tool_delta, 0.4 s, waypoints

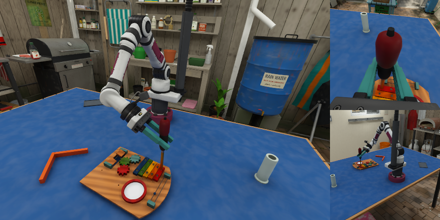R 31 322 397, 81 51 -28, -33 1 -94, 29. Camera 485, 3 46 89, 100 -7 0

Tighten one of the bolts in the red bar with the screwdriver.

R499500501500500500490
